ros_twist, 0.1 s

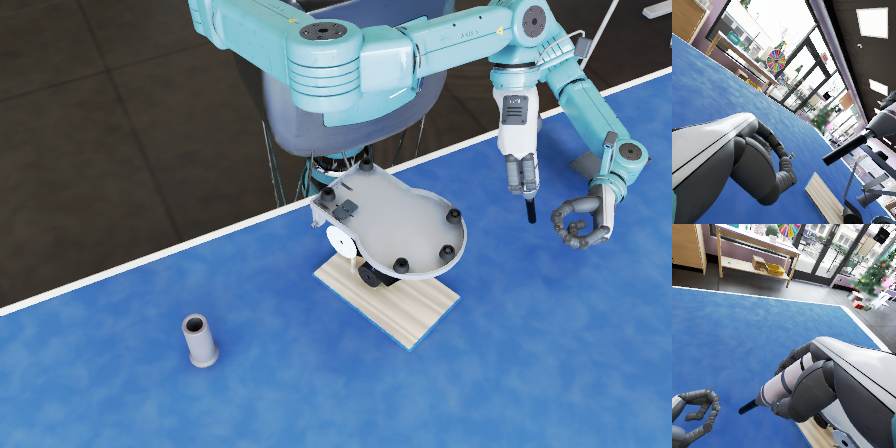R 478 79 262, 8 32 -94, 71 -68 -17, 27, tips 8 28 123, 24 69 125, 7 71 125. L 500 164 91, -18 -98 -10, -98 17 6, 0, tips 19 -41 106, 19 -54 107, 7 -45 63. Base. Camera 963 -477 980, -56 28 -78, 44 90 0

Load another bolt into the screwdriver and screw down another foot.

right_twist: {linear: {x: 0.000, y: 0.000, z: 0.000}, angular: {x: 0.00, y: 0.00, z: 0.00}}
right_gripper: {position: 0.012}
right_thumb: {thumb_x: 0.000, thumb_y: 0.000, thumb_z: 0.000}
right_index: {index_x: 0.000, index_y: 0.000, index_z: 0.000}
right_middle: {middle_x: 0.000, middle_y: 0.000, middle_z: 0.000}
left_twist: {linear: {x: -0.052, y: -0.049, z: 0.023}, angular: {x: -0.07, y: -0.02, z: -0.08}}
left_gripper: {position: 0.000}
left_thumb: {thumb_x: 0.000, thumb_y: 0.000, thumb_z: 0.000}
left_index: {index_x: 0.000, index_y: 0.000, index_z: 0.000}
left_middle: {middle_x: 0.000, middle_y: 0.000, middle_z: 0.000}
cmd_vel: {linear: {x: 0.000, y: 0.000}, angular: {z: 0.00}}
